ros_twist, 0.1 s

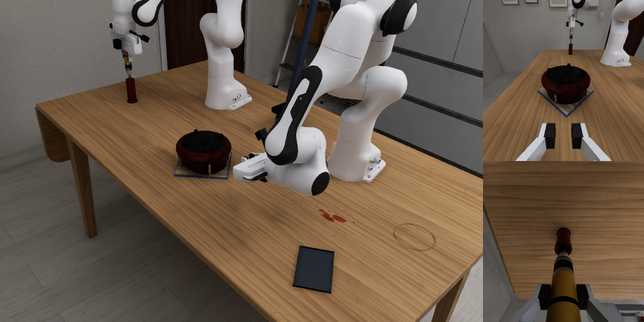R 364 -621 208, 3 -1 -100, 0 100 -1, 29. L 439 248 144, 0 -98 -19, -100 0 0, 18. Camera 1236 1090 859, -57 -63 -53, -75 66 3

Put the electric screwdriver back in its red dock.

right_twist: {linear: {x: 0.000, y: -0.002, z: -0.084}, angular: {x: 0.00, y: 0.00, z: 0.00}}
right_gripper: {position: 0.000}
left_twist: {linear: {x: 0.000, y: 0.000, z: 0.000}, angular: {x: 0.00, y: 0.00, z: 0.00}}
left_gripper: {position: 0.018}
